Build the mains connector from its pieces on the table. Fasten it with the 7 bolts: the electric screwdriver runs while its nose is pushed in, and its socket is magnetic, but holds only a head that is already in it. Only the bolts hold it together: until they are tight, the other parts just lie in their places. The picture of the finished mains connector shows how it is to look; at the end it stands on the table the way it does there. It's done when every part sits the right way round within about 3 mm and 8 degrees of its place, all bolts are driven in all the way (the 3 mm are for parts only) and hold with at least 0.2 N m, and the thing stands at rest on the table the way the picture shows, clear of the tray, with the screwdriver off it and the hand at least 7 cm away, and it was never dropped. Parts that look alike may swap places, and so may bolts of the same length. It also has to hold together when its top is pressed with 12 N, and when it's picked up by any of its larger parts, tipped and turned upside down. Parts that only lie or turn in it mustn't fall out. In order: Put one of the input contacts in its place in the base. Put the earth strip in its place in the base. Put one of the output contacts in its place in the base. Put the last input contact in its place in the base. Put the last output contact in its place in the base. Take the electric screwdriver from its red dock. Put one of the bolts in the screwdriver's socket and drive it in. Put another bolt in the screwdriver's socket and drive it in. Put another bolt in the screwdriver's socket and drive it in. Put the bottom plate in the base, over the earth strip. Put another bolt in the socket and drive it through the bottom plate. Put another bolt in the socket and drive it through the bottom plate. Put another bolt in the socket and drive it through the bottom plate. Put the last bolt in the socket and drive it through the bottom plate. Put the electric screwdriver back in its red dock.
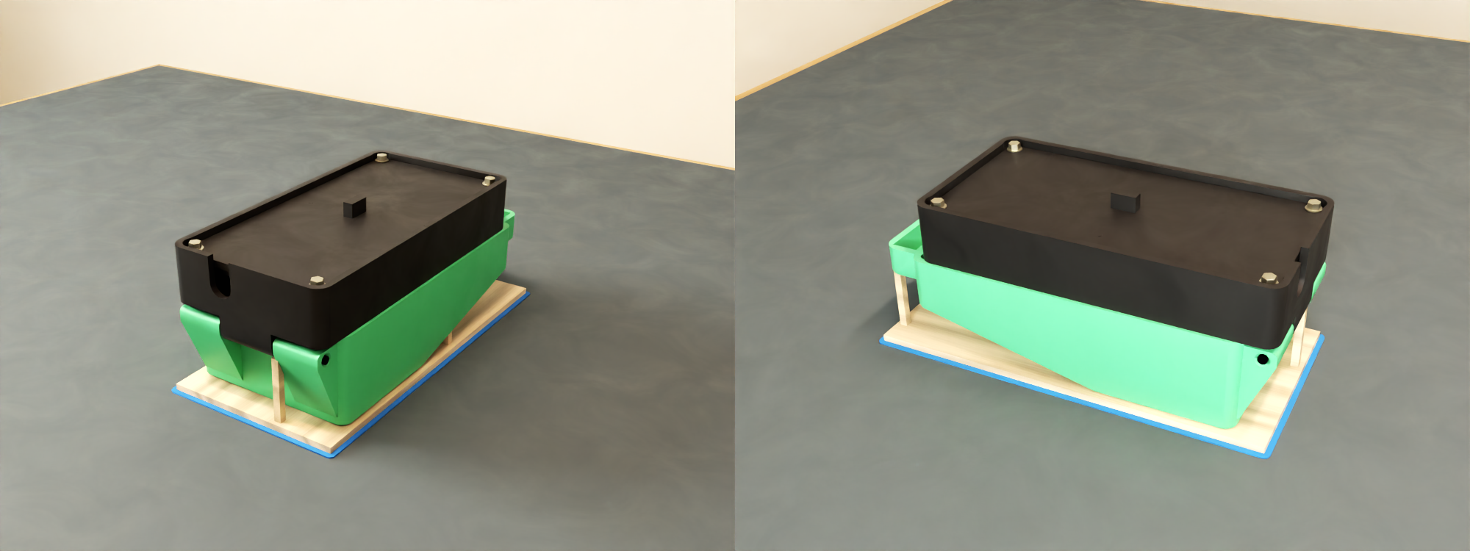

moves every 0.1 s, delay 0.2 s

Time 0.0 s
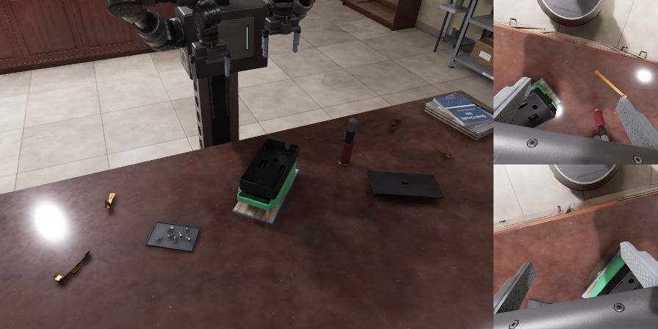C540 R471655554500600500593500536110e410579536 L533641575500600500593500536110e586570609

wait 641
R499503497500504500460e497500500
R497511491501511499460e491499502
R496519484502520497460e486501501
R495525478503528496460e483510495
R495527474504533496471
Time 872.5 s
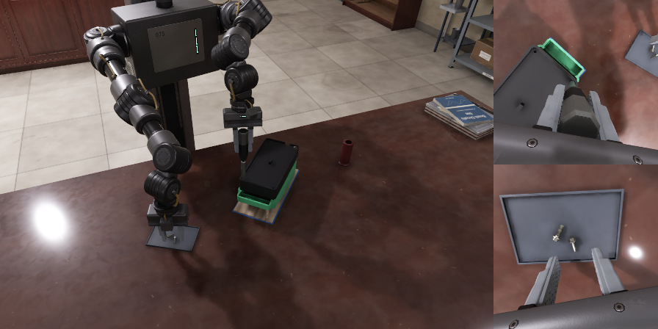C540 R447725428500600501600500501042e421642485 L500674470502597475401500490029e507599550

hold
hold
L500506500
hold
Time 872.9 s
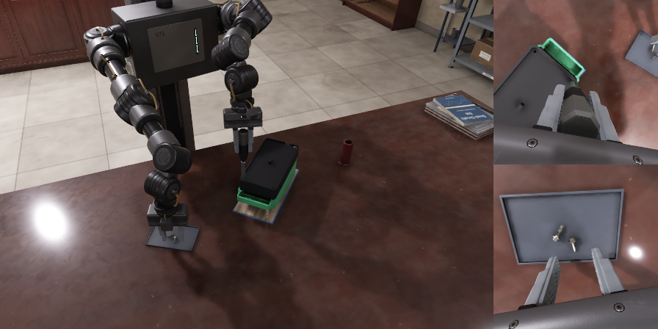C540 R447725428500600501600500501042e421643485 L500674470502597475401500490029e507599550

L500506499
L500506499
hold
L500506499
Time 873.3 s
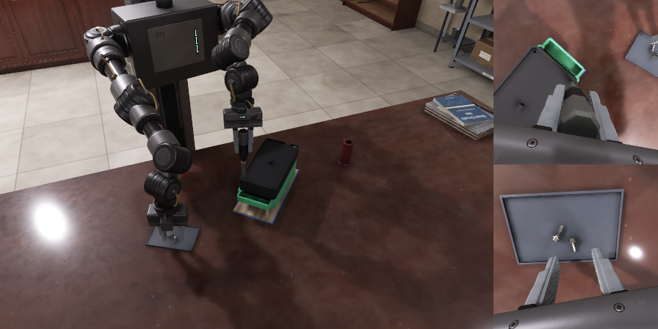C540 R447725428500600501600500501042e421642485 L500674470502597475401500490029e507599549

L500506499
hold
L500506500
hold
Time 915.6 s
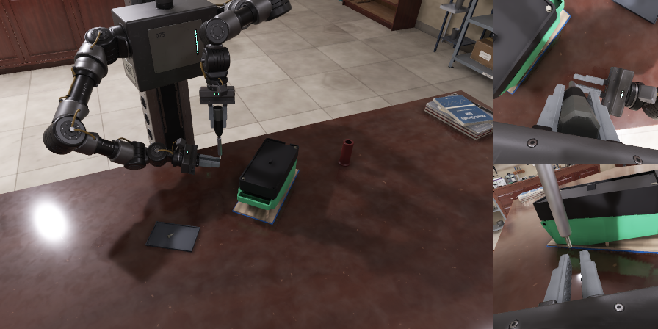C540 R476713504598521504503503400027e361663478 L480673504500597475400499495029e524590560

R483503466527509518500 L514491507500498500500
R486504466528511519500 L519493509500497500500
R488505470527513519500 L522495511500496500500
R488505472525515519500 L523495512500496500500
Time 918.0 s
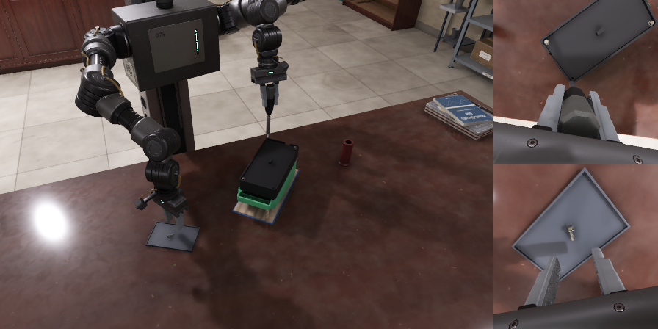C540 R446723439501600501425500566042e401629476 L523666525507597477405499468029e552584589

hold
hold
hold
hold
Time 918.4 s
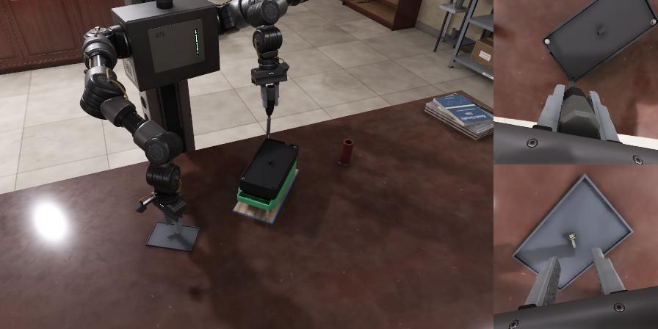C540 R446724439500600500426500567042e402629476 L523667525507597477405499468029e553585589

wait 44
L500499498
L500499495
L501499494
L501500494
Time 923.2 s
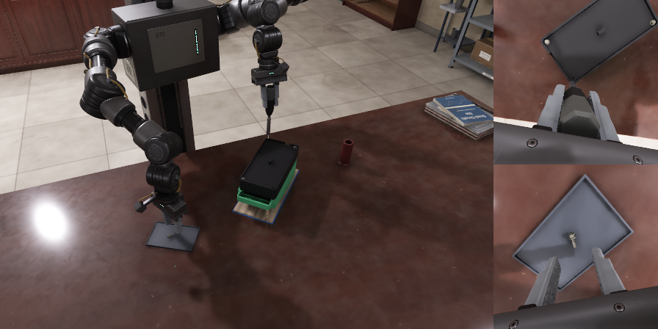C540 R446724439500600500425500567042e402629476 L523667524507597477405499467029e552585589

L500501496
L499501499499499500500
L499501500
L499501500500500500500
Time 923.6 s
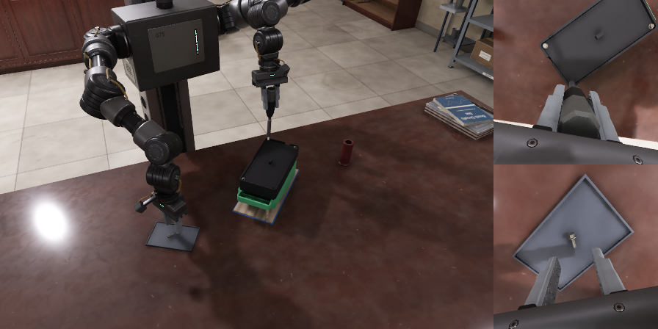C540 R446724439500600500425500567042e402629476 L523668522507597476406499467029e552585587

L500502500
L500502500
L500502501
L500501501
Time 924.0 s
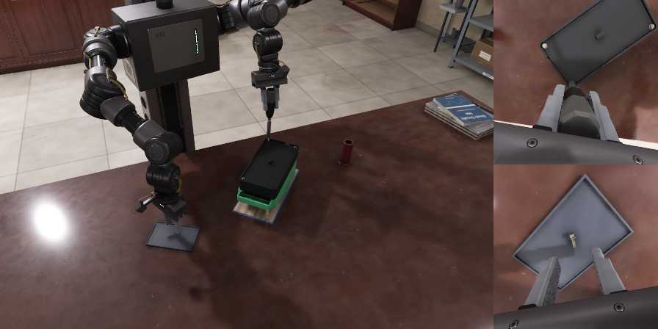C540 R446724439500600500425500567042e402629476 L523669522507597476406499467029e552586587

L500502501
L500499500
hold
hold
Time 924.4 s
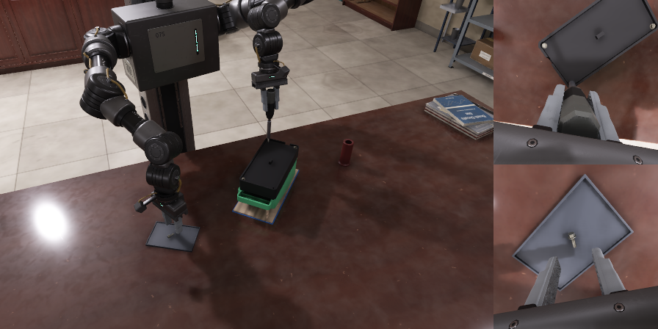C540 R446724439500600500425500567042e402629476 L523669523507597476406499467029e552586587

hold
hold
hold
hold
hold
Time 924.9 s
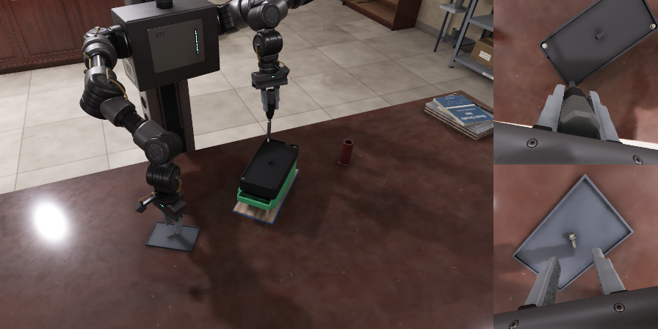C540 R446724439500600500425500567042e402629476 L523669522507597476406499467029e552586587

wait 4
L500500501
L500501501
hold
L500501501
L500501502
hold
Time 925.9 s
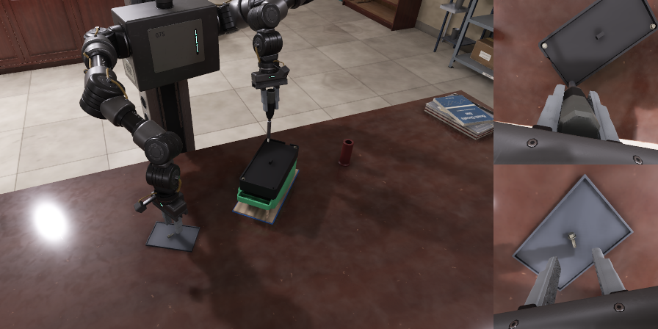C540 R446724439500600500425500567042e402629476 L523669523508597476406499467029e552586587

L500501502
L500501502
L501501503
hold
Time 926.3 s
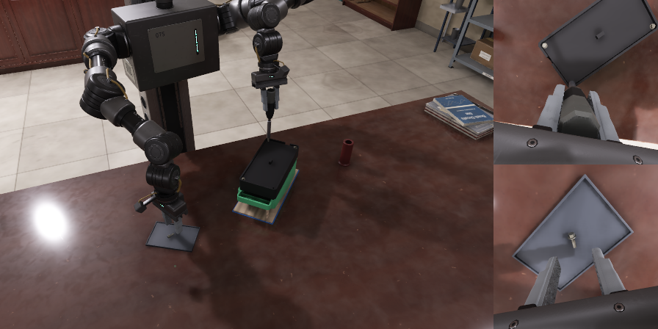C540 R446724439500600500425500567042e402629476 L523669523508597476406499467029e553586588

hold
L499499500
L499499498
hold
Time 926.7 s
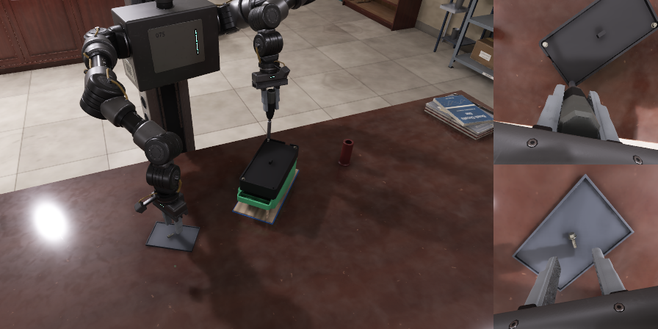C540 R446724439500600500425500567042e402629476 L523670523507597476406499467029e553587588

hold
hold
L500499500
hold
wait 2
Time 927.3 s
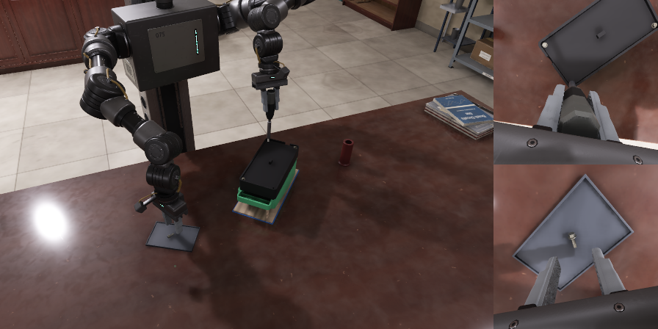C540 R446724439500600500425500567042e402629476 L523670523507597477406499467029e552587587

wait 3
L499500500
hold
L499501500
L500502500
L500503500
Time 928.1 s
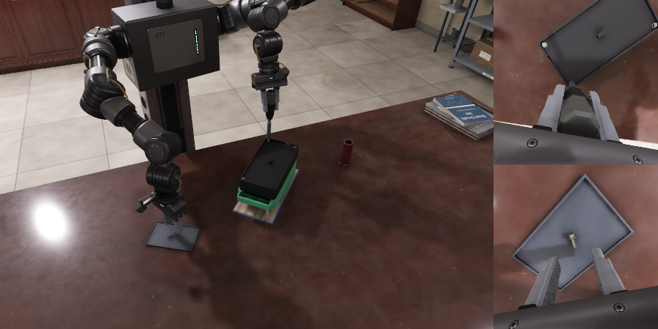C540 R446724439500600500425500567042e402629476 L523670523508597477406499467029e552587587

L500503500
L500503499
L500503499
L500499500
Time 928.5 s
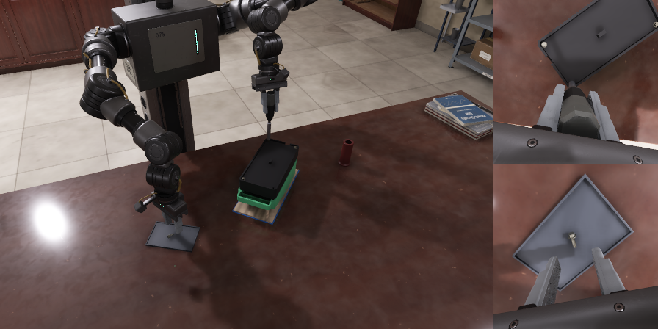C540 R446724439500600500425500567042e402629476 L523671523507597477406499467029e553588586

hold
hold
hold
hold
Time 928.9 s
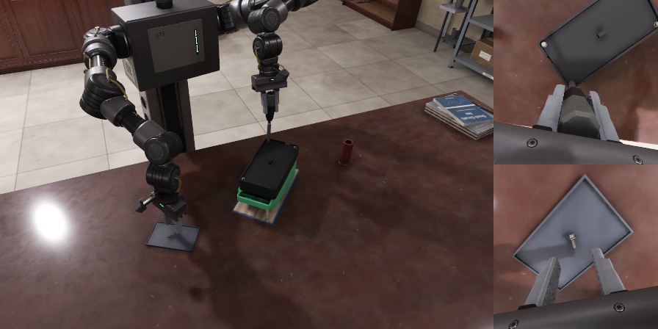C540 R446724439500600500425500567042e402629476 L523672523507597477406499467029e553588586

hold
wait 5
L500501499
L500504499
L500507500
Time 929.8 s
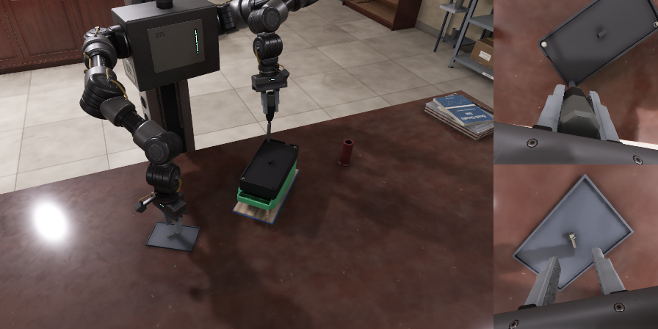C540 R446724439500600500425500567042e402629476 L523672523507597477406499467029e553588586

L500508500
L501507499499500500500
L501505499
hold
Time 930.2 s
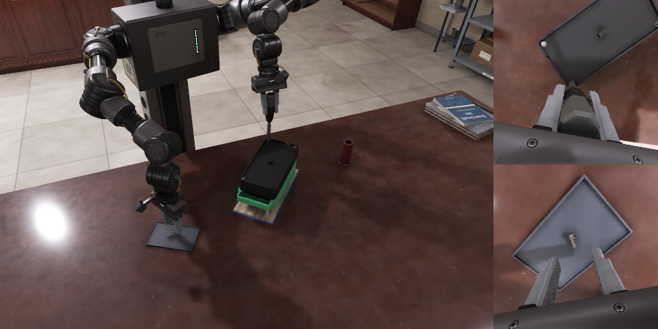C540 R445724439501600500425500567042e402629476 L523673523508597477406500467029e553589586

L500506499
hold
L501505499
L501505499
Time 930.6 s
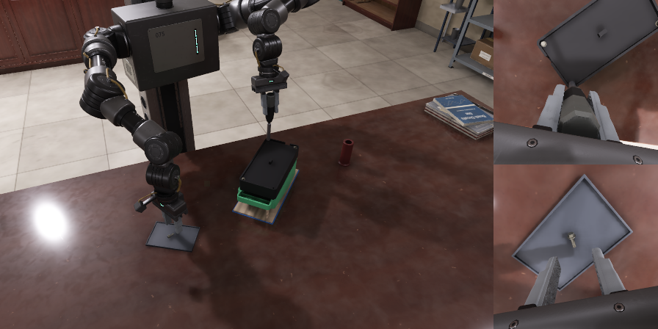C540 R445724439501600500425500567042e402629476 L523673523508597477406500467029e553589585

hold
hold
L501505499
hold
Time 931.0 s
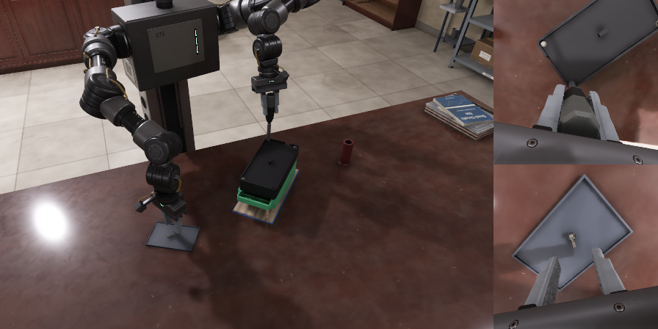C540 R446724439500600500425500567042e402629476 L523673523508597477406500467029e553589586

L501505499
L501505499
hold
L500505499
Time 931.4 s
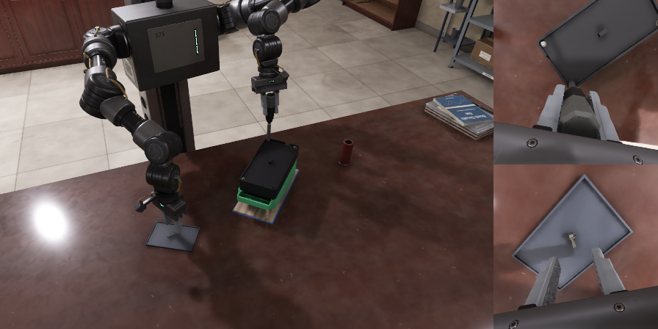C540 R445724439501600500425500567042e402629476 L523673523508597477406500467029e553589586

hold
L500505499
L501505499
hold
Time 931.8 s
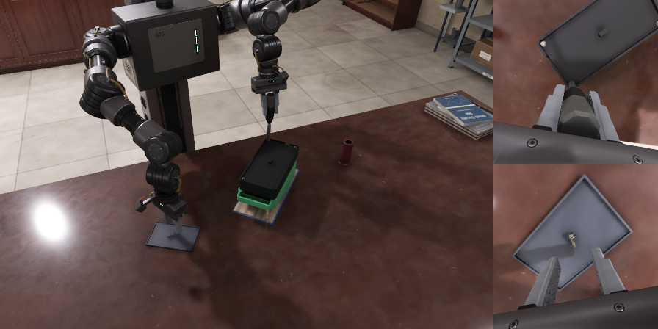C540 R445724439501600500425500567042e402629476 L523673523508597477406500467029e553589585

L501505499
hold
hold
L501505499
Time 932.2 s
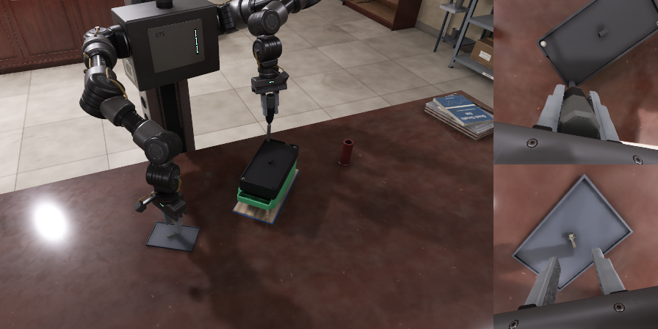C540 R445724439501600500425500567042e402629476 L523674523508597477406500467029e553590585

hold
L501505499
hold
L500505499
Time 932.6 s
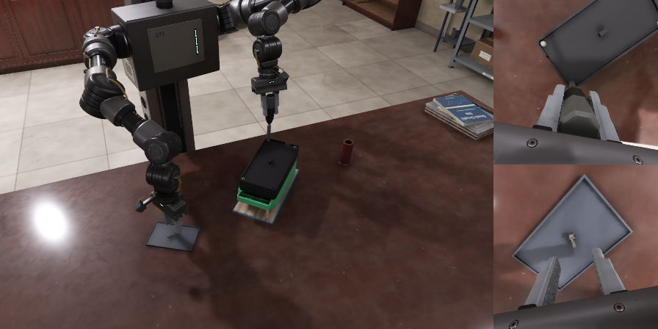C540 R445724439501600500425500567042e402629476 L523674523508597477406500467029e553590585

hold
hold
L501505499
hold
